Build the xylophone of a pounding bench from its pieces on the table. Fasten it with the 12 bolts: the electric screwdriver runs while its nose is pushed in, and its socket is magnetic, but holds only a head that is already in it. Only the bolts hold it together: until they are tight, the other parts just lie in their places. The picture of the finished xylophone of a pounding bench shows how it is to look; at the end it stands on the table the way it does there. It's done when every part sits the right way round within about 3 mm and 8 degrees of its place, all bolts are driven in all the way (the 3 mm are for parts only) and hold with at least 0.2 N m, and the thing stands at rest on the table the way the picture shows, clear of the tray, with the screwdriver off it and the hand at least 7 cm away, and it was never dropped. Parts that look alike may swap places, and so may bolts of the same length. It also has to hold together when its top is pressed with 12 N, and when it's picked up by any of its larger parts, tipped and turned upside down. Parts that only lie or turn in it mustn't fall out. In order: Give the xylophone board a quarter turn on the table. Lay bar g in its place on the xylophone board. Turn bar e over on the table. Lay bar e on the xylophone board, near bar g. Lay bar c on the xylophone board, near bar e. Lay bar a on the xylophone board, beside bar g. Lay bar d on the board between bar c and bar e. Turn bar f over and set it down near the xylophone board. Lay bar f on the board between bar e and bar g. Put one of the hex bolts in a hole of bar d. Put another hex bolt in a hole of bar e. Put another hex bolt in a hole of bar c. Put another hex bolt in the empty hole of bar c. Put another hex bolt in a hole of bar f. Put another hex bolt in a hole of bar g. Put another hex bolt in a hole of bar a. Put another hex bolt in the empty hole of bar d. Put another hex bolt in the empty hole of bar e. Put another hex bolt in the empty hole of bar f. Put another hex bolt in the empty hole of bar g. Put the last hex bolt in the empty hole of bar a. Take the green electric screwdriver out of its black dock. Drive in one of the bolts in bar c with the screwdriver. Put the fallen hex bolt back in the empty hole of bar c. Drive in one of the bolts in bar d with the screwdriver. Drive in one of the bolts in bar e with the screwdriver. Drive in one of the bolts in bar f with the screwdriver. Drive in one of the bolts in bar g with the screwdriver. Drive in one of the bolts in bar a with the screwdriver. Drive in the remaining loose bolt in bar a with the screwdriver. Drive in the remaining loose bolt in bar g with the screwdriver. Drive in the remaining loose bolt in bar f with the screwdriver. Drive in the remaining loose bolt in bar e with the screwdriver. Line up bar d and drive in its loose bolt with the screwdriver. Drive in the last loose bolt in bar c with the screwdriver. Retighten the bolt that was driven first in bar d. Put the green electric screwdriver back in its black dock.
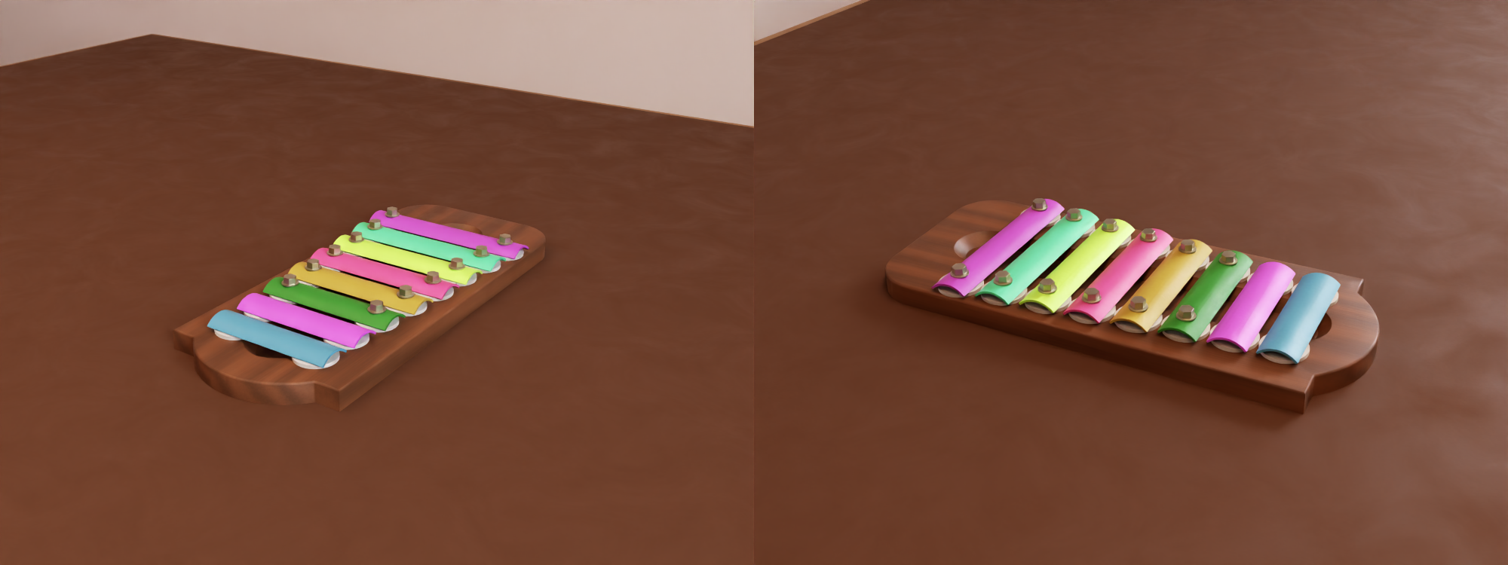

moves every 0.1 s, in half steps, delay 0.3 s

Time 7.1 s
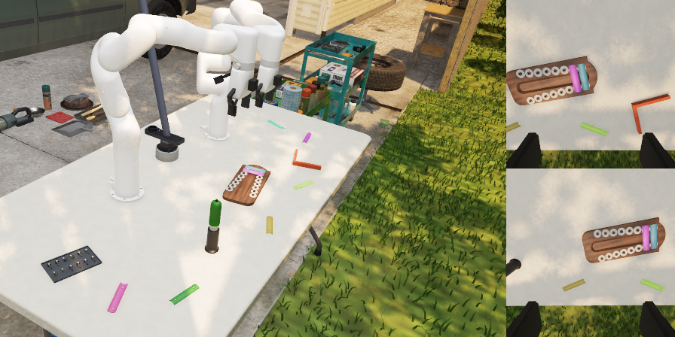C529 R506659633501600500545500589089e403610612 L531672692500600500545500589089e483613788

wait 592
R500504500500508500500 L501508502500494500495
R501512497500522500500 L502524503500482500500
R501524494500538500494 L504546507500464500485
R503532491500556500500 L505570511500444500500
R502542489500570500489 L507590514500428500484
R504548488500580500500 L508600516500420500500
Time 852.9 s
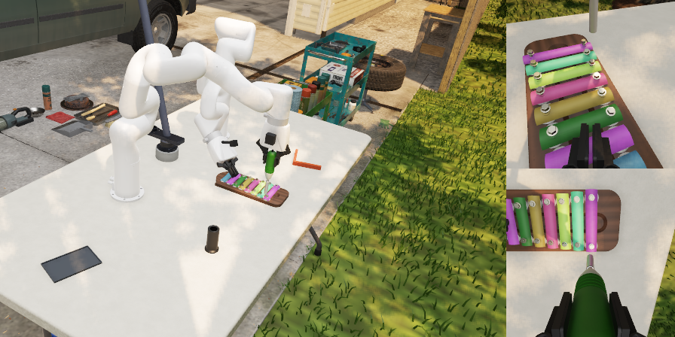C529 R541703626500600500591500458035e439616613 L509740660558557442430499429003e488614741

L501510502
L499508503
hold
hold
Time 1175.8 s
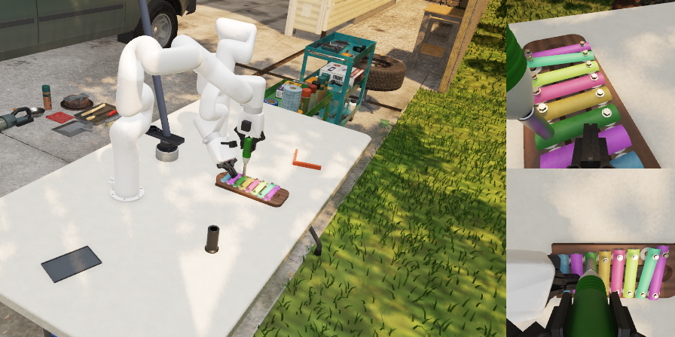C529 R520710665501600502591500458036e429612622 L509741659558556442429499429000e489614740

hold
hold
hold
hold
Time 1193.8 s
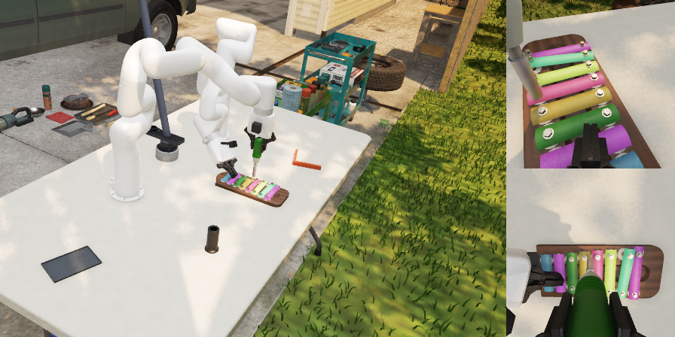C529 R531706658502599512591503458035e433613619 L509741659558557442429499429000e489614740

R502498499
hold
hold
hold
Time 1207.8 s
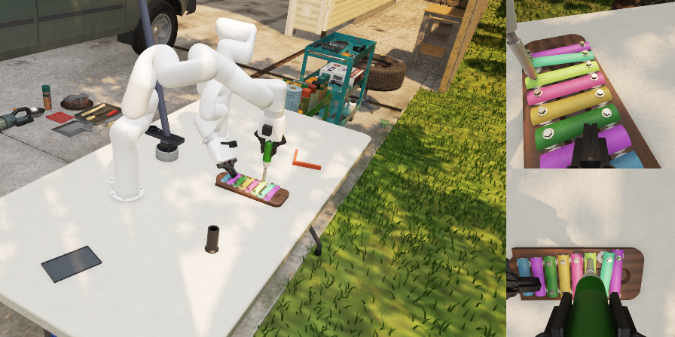C529 R540708657502600504591499458035e443618618 L509741659558556442429499429000e489614740

R500502500
R500506500500500500500
R500508500
R500510500
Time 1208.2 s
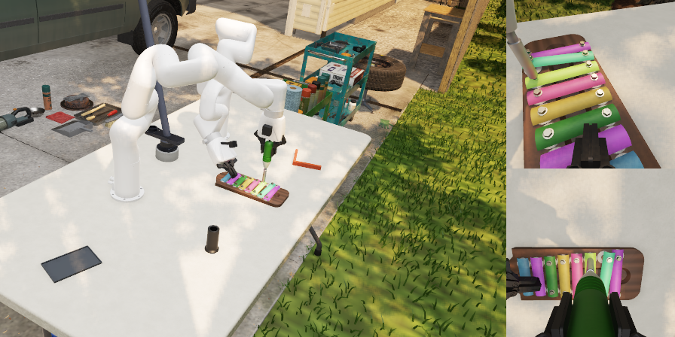C529 R540708657502600504591499458035e443618618 L509741659558556442429499429000e489614740

hold
R499508498
R499508498
R499510498
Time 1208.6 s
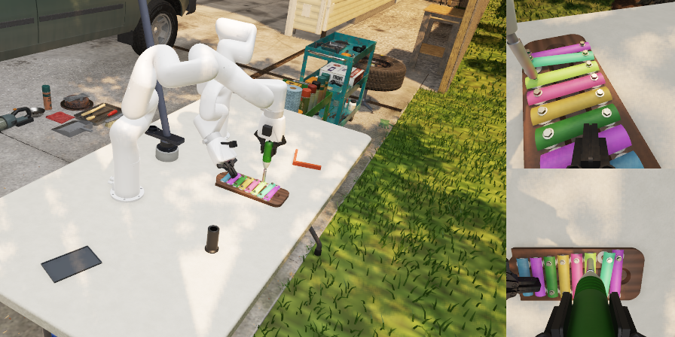C529 R540709658502600503591499458035e444618618 L509741659558556442429499429000e489614740

R500510500
hold
R500510500
hold
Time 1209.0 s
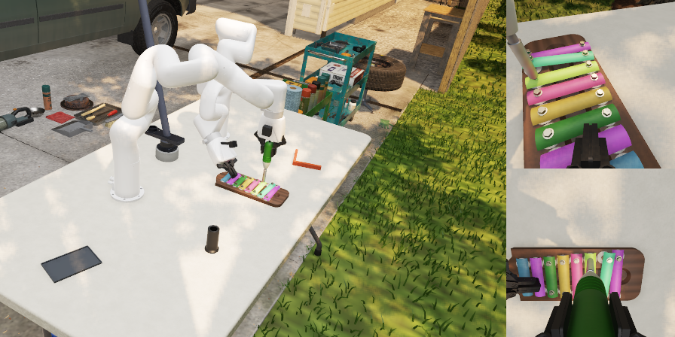C529 R540709657502600503591499459035e444618618 L509741659558556442429499429000e489615740

R499510498
R499510498
hold
R499512498
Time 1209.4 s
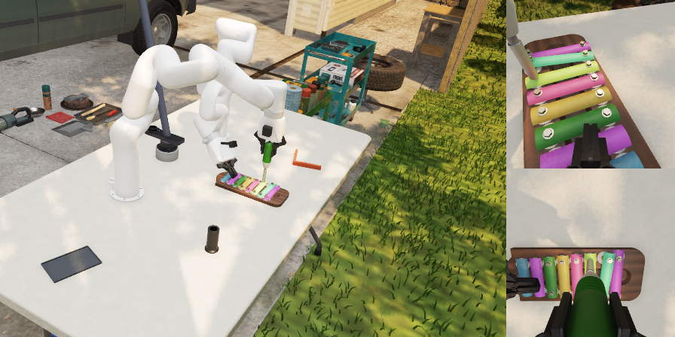C529 R540709658502600503591499459035e444618618 L509741659558556442429499429000e489614740

hold
R499512498
hold
R499512498
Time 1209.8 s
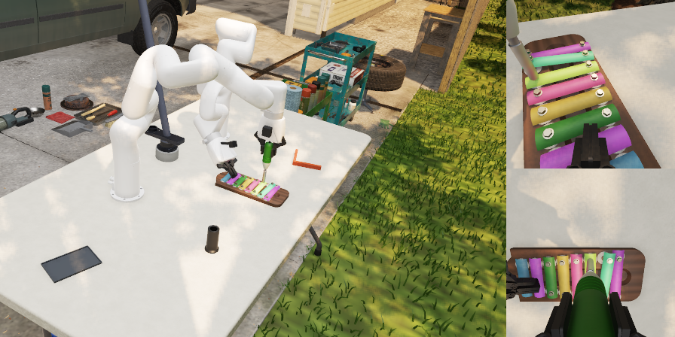C529 R540710657502600503591499459035e444618618 L509741659558556442429499429000e489615740

hold
R499512498
R499512498
hold
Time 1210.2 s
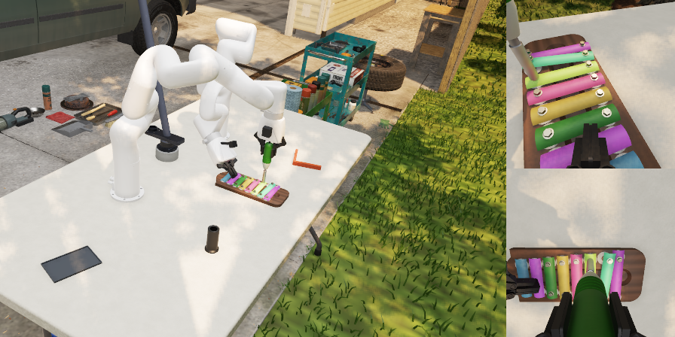C529 R540710657502600503591499459035e444618618 L509741659558556442429499429000e489615740

hold
hold
hold
R499510498
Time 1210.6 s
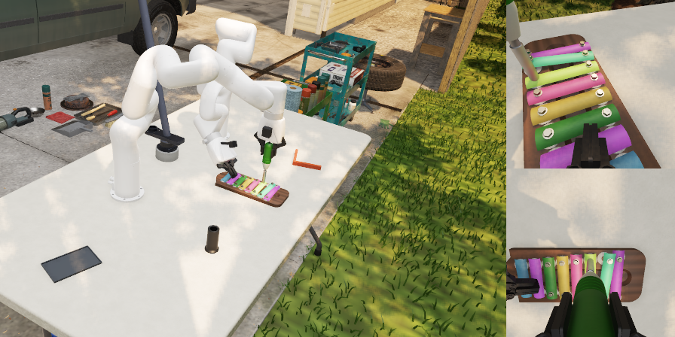C529 R540710657502600503591499459035e444618618 L509741659558556442429499429000e489615740

hold
hold
hold
hold
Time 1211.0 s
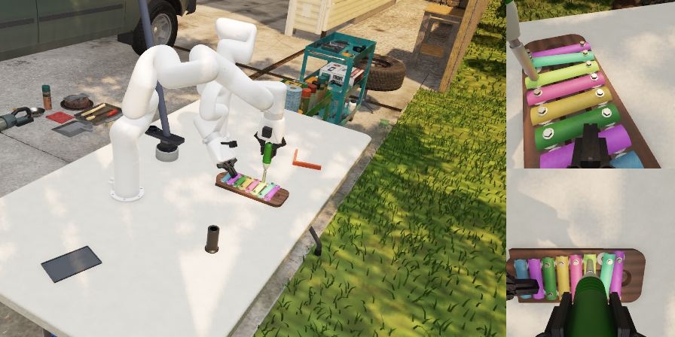C529 R541710658502600503591499459035e444618618 L509741659558556442429499429000e489615740

hold
hold
hold
hold
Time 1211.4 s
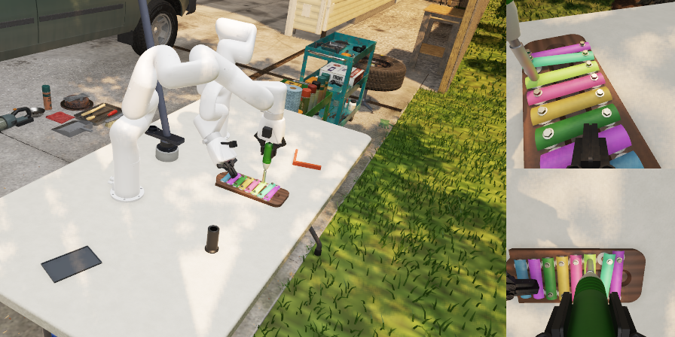C529 R541710658502600503591499459035e444618618 L509741659558556442429499429000e489615740

hold
hold
hold
hold
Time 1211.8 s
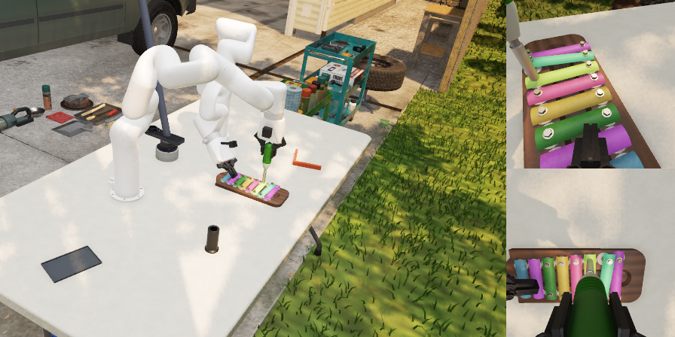C529 R541710658502600503591499459035e444618618 L509741659558556442429499429000e489615740

hold
hold
hold
hold
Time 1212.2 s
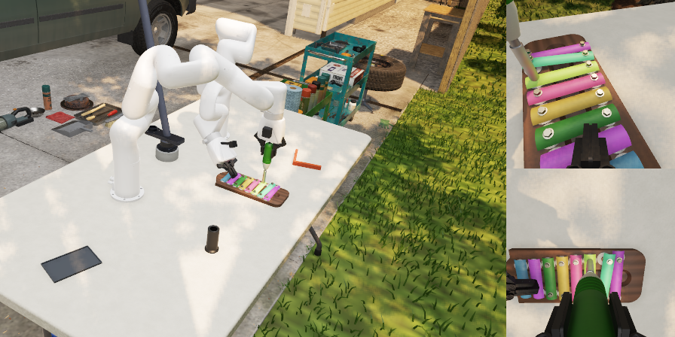C529 R541710658502600503591499459035e444618618 L509741659558556442429499429000e489615740

hold
hold
hold
hold
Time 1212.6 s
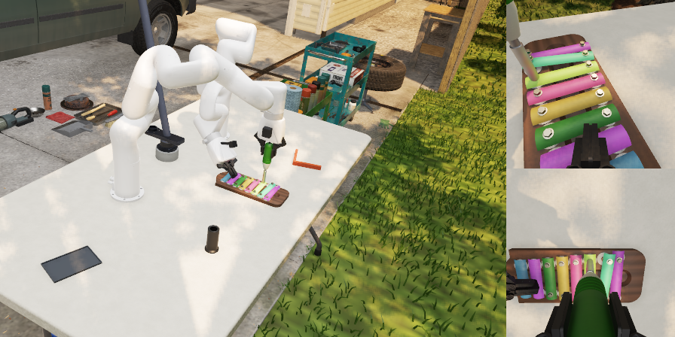C529 R541710658502600503591499459035e444618618 L509741659558556442429499429000e489615740

hold
hold
hold
hold
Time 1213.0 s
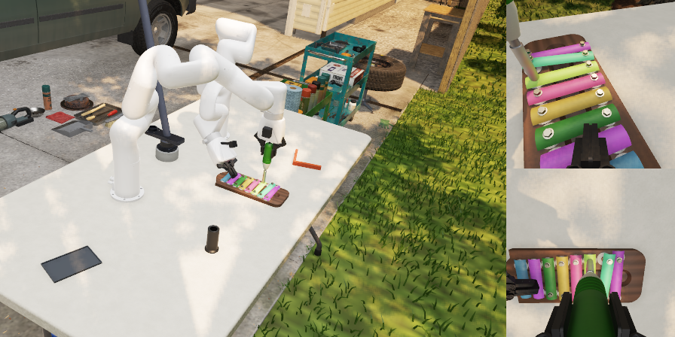C529 R541710658502600504591499458035e444618618 L509741659558556442429499429000e489615740

hold
hold
hold
hold
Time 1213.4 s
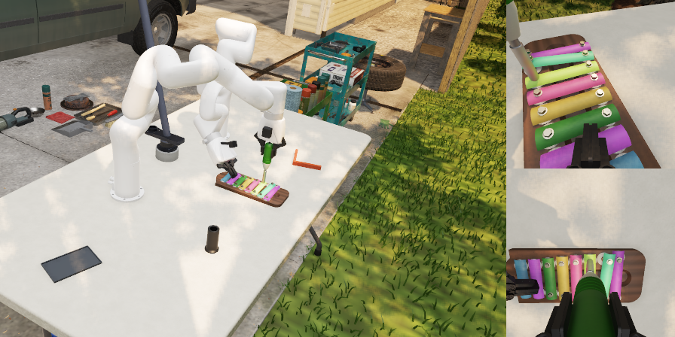C529 R541710658502600504591499458035e444618618 L509741659558556442429499429000e489615740

hold
hold
hold
hold
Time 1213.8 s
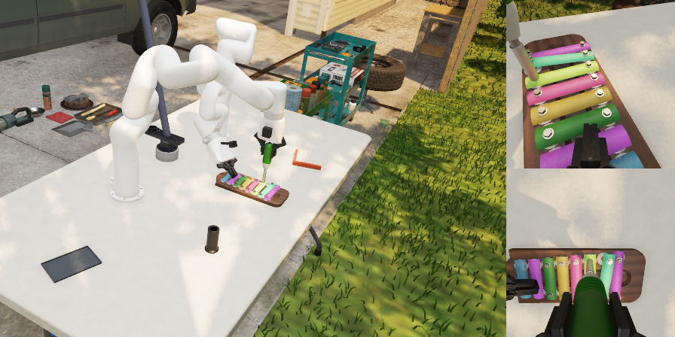C529 R541710658502600504591499458035e444618618 L509741659558556442429499429000e489615740

hold
hold
hold
hold
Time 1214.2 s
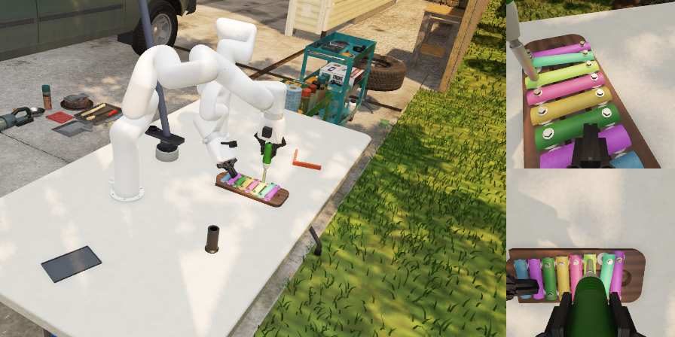C529 R541710658502600504591499458035e444618618 L509741659558556442429499429000e489615740

hold
hold
hold
hold
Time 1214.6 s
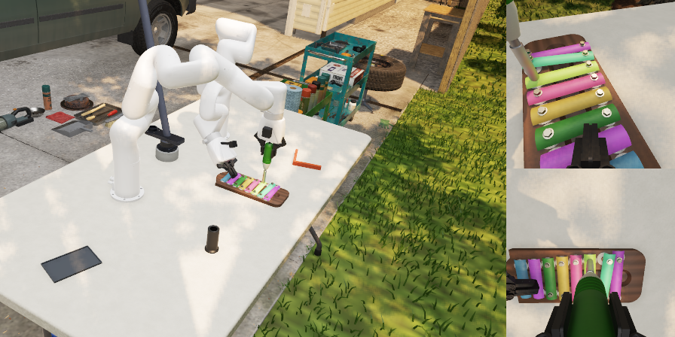C529 R541710658502600504591499458035e444618618 L509741659558556442429499429000e489615740

hold
hold
hold
hold
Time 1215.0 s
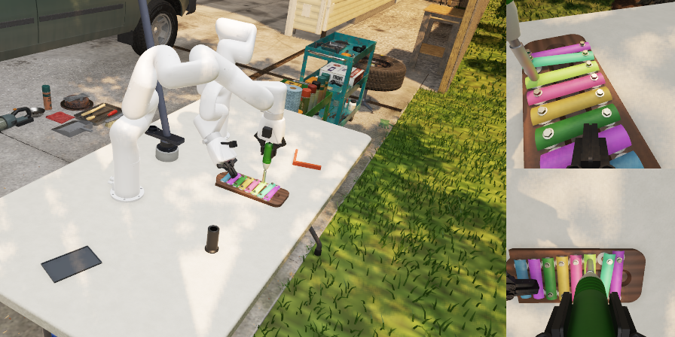C529 R541710658502600504591499458035e444618618 L509741659558556442429499429000e489615740

hold
hold
hold
hold
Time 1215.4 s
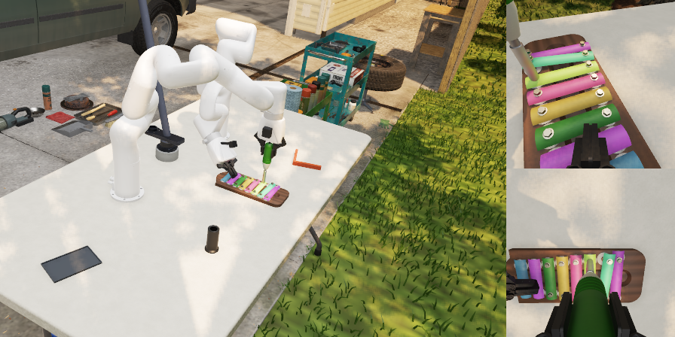C529 R541710658502600504591499458035e444618618 L509741659558556442429499429000e489615740

hold
hold
hold
hold
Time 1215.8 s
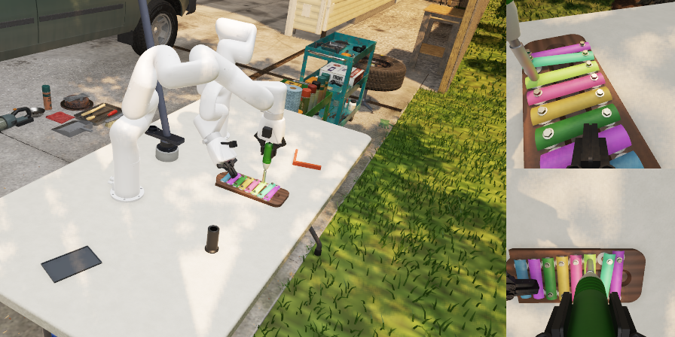C529 R541710658502600504591499458035e444618618 L509741659558556442429499429000e489615740

hold
hold
hold
hold
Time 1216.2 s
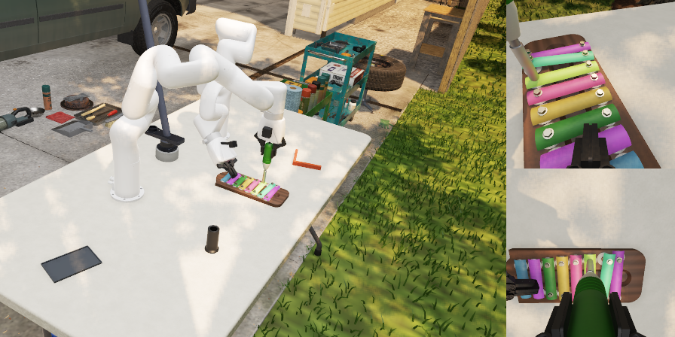C529 R541710658502600504591499458035e444618618 L509741659558556442429499429000e489615740

hold
hold
hold
hold
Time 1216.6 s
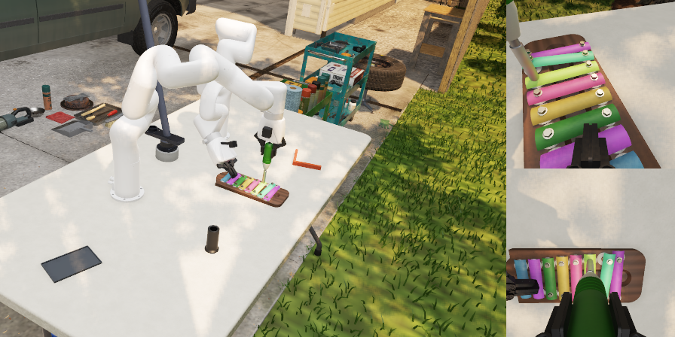C529 R541710658502600504591499458035e444618618 L509741659558556442429499429000e489615740

hold
hold
hold
hold
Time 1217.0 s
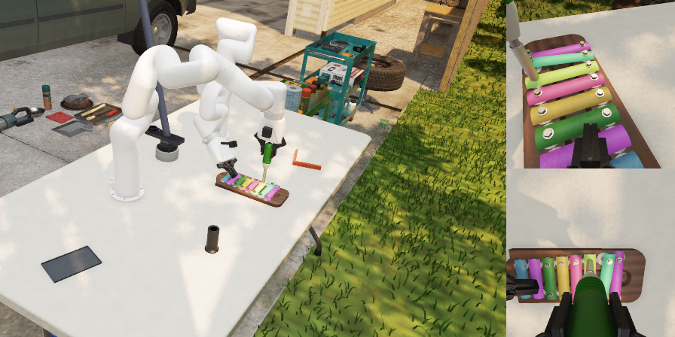C529 R541710658502600504591499458035e444618618 L509741659558556442429499429000e489615740

hold
hold
hold
hold
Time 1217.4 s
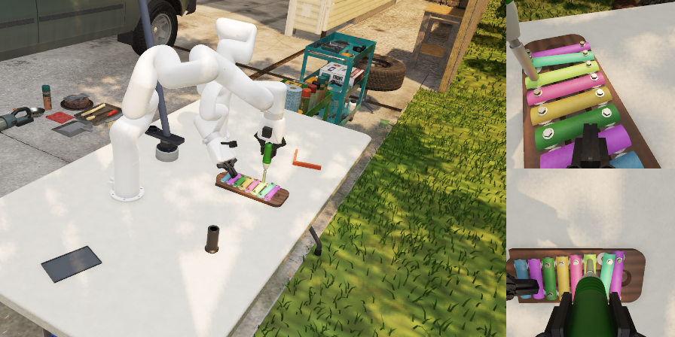C529 R541710658502600504591499458035e444618618 L509741659558556442429499429000e489615740

hold
hold
hold
hold
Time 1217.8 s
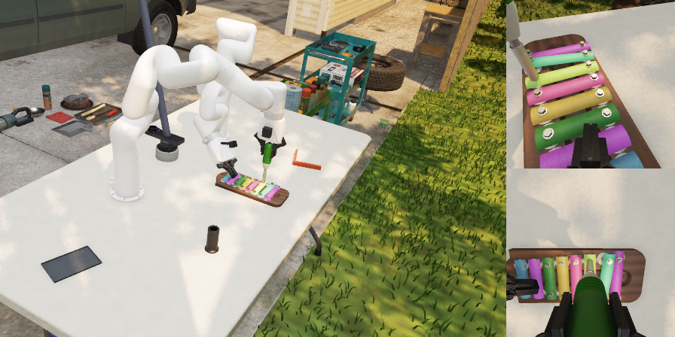C529 R541710658502600504591499458035e444618618 L509741659558556442429499429000e489615740

hold
hold
hold
hold
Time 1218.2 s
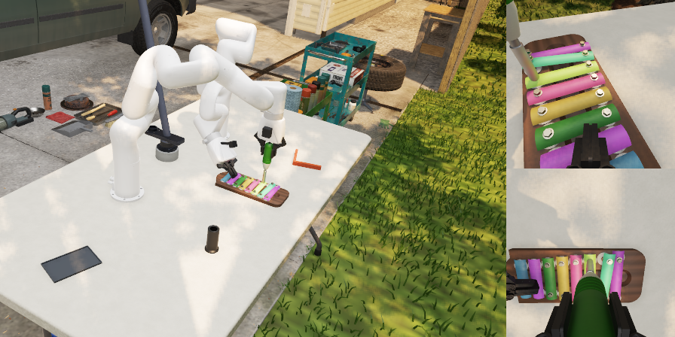C529 R541710658502600504591499458035e444618618 L509741659558556442429499429000e489615740

hold
hold
hold
hold
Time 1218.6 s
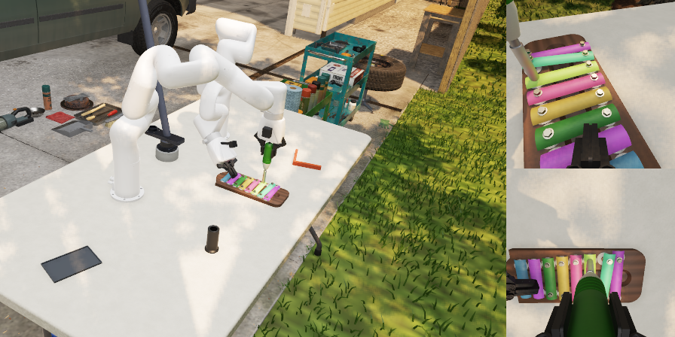C529 R541710658502600504591499458035e444618618 L509741659558556442429499429000e489615740

hold
hold
hold
hold
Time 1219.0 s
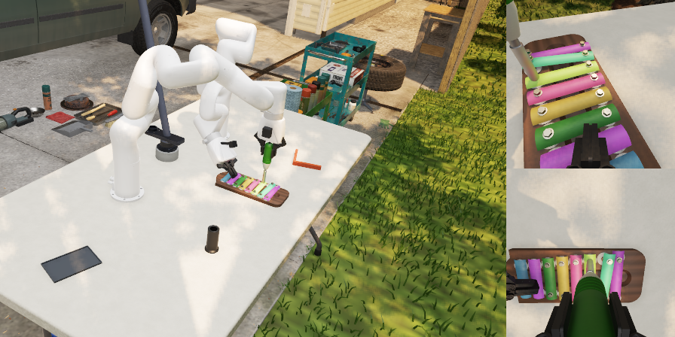C529 R541710658502600504591499458035e444618618 L509741659558556442429499429000e489615740

hold
hold
hold
hold
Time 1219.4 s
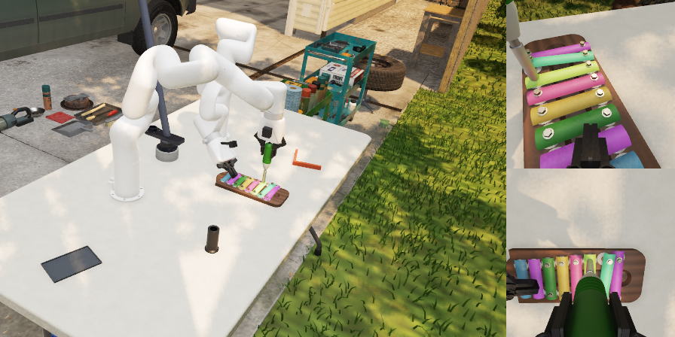C529 R541710658503600504591499458035e444618618 L509741659558556442429499429000e489615740

hold
hold
hold
hold
